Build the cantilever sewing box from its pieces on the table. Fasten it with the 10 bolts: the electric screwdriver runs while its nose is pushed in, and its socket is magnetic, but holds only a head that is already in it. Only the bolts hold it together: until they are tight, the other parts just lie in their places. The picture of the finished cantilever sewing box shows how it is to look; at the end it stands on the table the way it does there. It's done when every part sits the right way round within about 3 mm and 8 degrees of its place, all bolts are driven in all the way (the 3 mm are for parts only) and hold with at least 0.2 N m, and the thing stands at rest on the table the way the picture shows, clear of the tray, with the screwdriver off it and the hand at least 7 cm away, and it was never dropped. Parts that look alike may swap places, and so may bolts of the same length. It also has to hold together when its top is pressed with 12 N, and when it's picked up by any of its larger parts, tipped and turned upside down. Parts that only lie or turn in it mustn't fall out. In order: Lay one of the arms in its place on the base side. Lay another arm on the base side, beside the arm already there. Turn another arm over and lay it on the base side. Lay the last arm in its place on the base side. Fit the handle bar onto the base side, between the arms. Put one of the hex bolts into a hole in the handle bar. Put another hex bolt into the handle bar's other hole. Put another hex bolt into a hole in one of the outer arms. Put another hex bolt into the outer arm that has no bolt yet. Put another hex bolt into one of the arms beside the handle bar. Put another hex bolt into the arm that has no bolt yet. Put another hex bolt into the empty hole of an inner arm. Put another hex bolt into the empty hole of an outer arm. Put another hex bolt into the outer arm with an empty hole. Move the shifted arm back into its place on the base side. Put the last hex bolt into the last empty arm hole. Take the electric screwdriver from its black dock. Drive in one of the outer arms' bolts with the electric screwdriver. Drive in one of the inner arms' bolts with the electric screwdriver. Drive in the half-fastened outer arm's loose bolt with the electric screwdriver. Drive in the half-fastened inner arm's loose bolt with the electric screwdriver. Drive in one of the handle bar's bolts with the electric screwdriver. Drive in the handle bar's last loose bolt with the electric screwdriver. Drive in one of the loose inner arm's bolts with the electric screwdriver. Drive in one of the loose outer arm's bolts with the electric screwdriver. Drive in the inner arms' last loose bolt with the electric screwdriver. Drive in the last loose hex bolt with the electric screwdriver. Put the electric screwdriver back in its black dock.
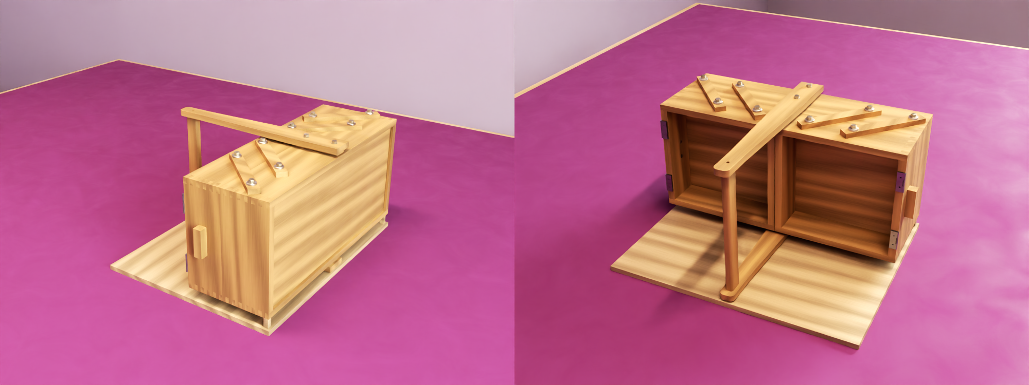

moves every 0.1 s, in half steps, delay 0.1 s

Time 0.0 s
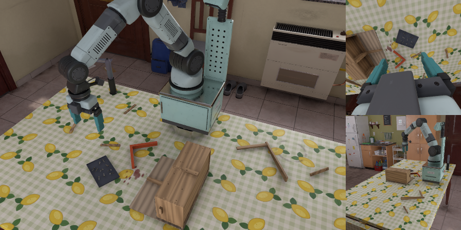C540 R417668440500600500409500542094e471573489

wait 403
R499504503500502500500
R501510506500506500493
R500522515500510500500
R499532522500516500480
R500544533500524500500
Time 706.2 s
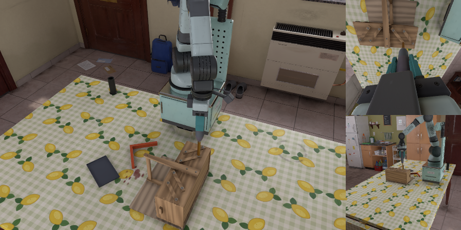C540 R517664432501600500517500599032e512560500

hold
R500506500
R500508500
hold
hold
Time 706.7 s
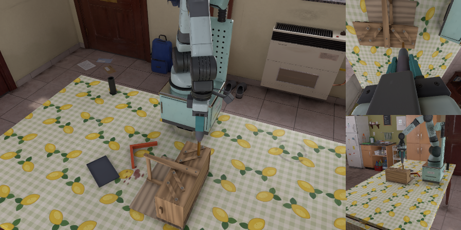C540 R517665432501600500517500599032e512560500

hold
hold
hold
hold
hold
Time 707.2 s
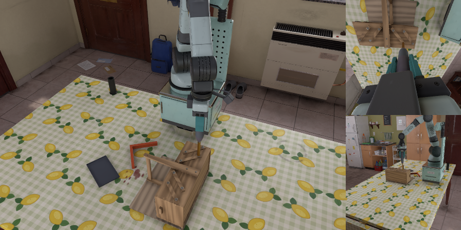C540 R517665432501600500517500599032e512560500

R501508502
hold
R498506501
hold
R498506501
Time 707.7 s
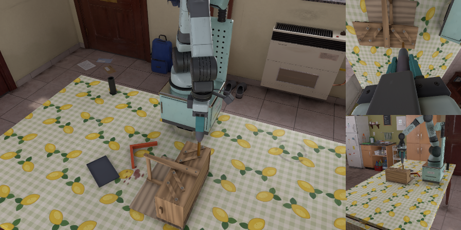C540 R517665432501600500517500599032e512560500

hold
hold
hold
R500508500
hold
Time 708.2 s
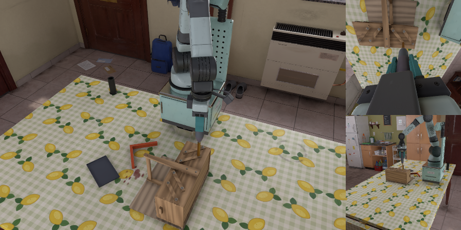C540 R517665432501600500517500599032e512560500

hold
hold
hold
hold
hold
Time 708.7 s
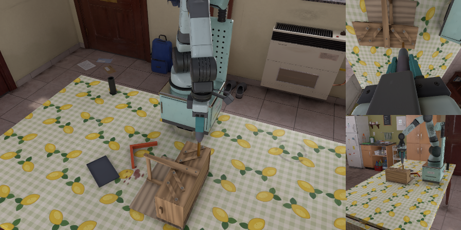C540 R517665432501600500517499599032e512560499

hold
hold
hold
hold
hold
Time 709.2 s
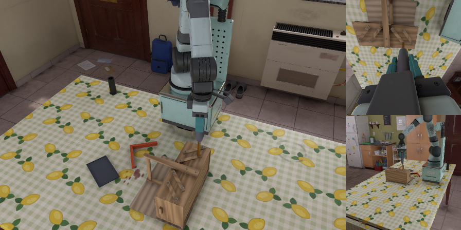C540 R517665432501600500516499599032e512560499

hold
hold
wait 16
R498502501
R498496501
R499486503
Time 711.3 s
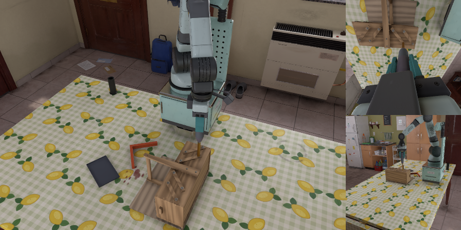C540 R517665432501600500517500599032e512560499

R502478504
R507472515
R514478531
R520486544
R523494549
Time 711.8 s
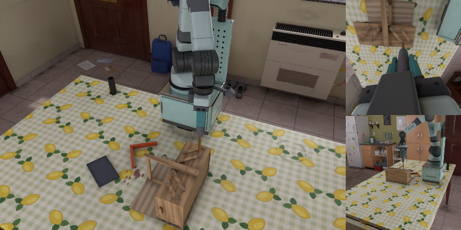C540 R518661435500600500517500599032e512559505

R518500538
R509504520
R504502509
hold
hold
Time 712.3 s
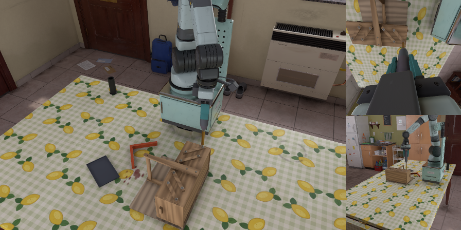C540 R522661443500600500517500599032e511558511

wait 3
R500502500
R500504500
R500506500
R502506499
R500506500
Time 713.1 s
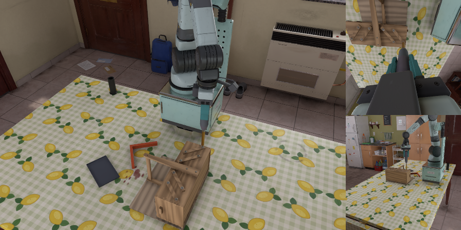C540 R522662444500600500517500599032e511558511

R500506500
R500506500
R500508500
hold
hold
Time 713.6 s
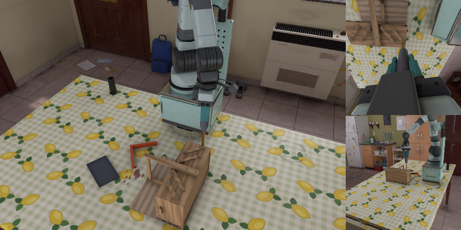C540 R522663444500600500517499599032e512558510

hold
hold
hold
hold
R498504501
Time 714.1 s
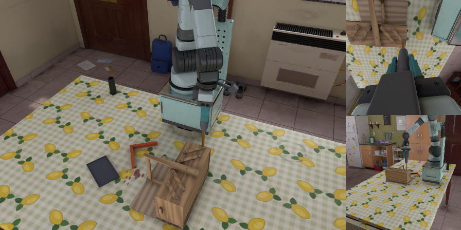C540 R522663444500600500517500599032e512558510

hold
R500506500
hold
hold
R498506501
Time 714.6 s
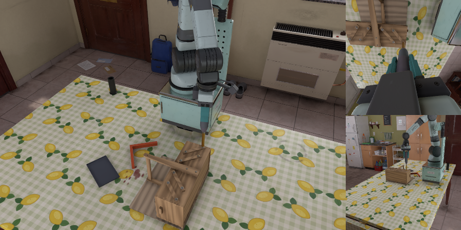C540 R522664444500600501517499599032e512558509

hold
hold
hold
R500506500
hold
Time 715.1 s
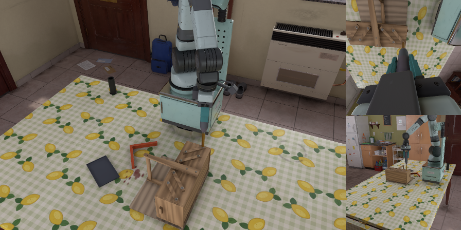C540 R522664444501600500517499599032e512558509

hold
hold
hold
hold
hold
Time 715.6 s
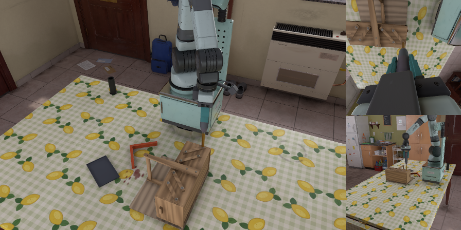C540 R522664443500600501517499599032e512558509

hold
R498506501
hold
hold
R498506501
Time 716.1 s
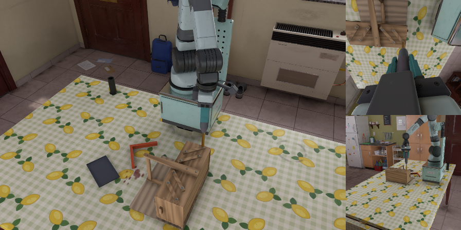C540 R522664444501600501517499599032e512558509

hold
hold
R500506500
hold
hold
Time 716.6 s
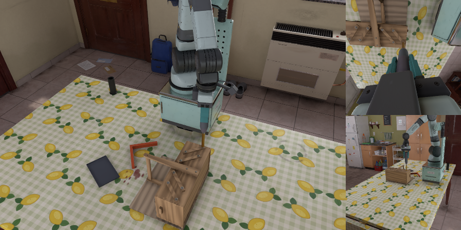C540 R522665444501600501517499599032e512558509

R498506501
hold
hold
R500506500
hold
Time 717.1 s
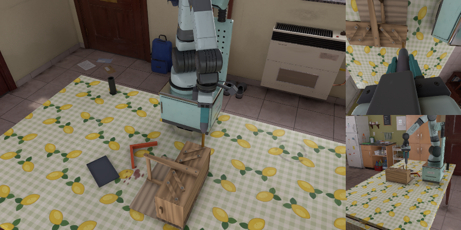C540 R522665444501600501517499599032e512558509

hold
R498506501
R498508501
hold
hold
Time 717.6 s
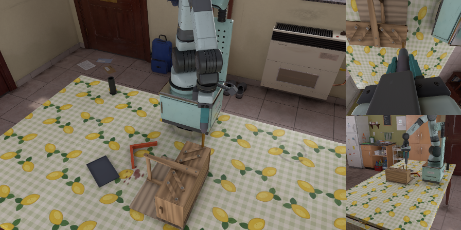C540 R522665444501600501517499599032e512558509

hold
hold
hold
hold
hold
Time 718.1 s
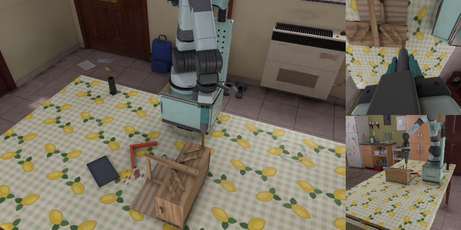C540 R522665444501600501517499599032e512558508

hold
hold
hold
hold
hold
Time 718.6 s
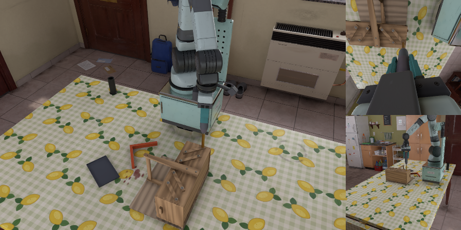C540 R522665444501600501517499599032e512558508

hold
R500506500
hold
R498506501
hold
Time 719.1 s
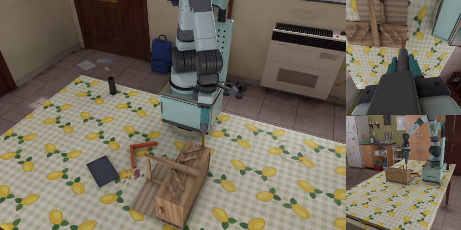C540 R522665443500600501516499599032e512558508

hold
hold
hold
hold
hold
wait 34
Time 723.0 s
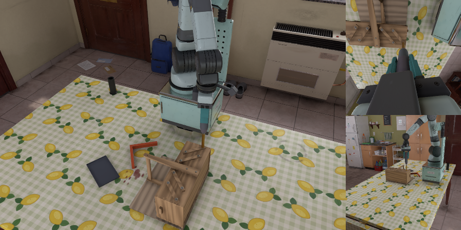C540 R522665444501600500517499599032e512558508

hold
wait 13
R500504500
R500500500
R500496500
R497490499
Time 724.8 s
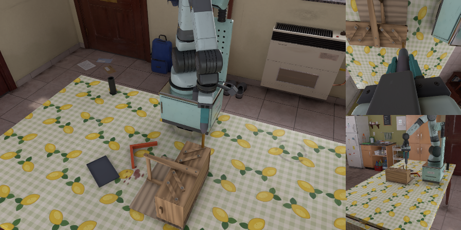C540 R522665444500600501517499599032e512558508

R497480499
R495468498
R490466498
R480468494
R464476490
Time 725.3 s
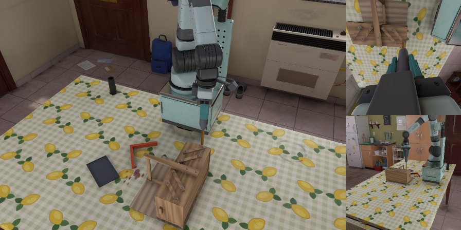C540 R521660443500600500517500599032e511558512

R448480487
R434490487
R420498489
R408504492
R402508497
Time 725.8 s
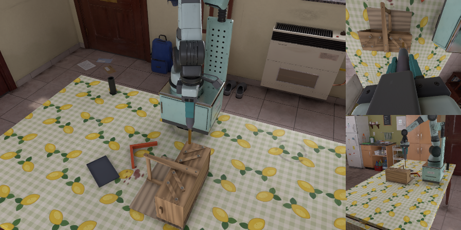C540 R506656440501600500517500599032e509558511

R399510505
R403512514
R407510523
R405510533
R408508543
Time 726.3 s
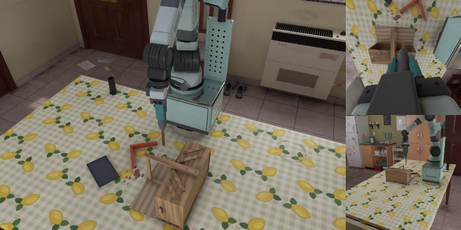C540 R481659442501600500517500599032e505558508

R414506551
R418506560
R422506565
R429506571
R434506577
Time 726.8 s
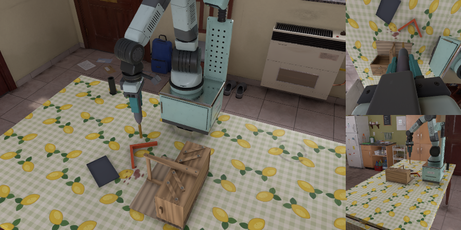C540 R458661456501600500517500599032e501558510

R439508582
R441510582
R443512582
R444510579
R444508579
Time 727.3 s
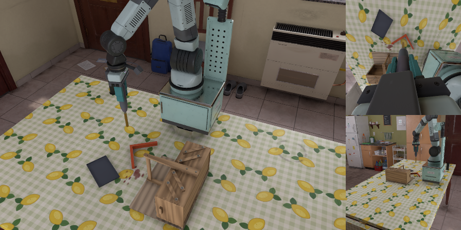C540 R443664475500600500517500599032e498558513

R443508582
R443510582
R442512584
R444510583
R444508583
